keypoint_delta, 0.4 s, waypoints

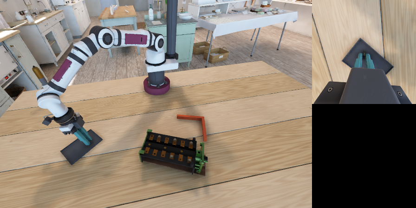R -324 522 361, 19 98 -1, -6 0 -100, 11. Camera 539, -3 66 75, 100 4 0

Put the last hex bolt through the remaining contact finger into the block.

R501484500498500488500500510
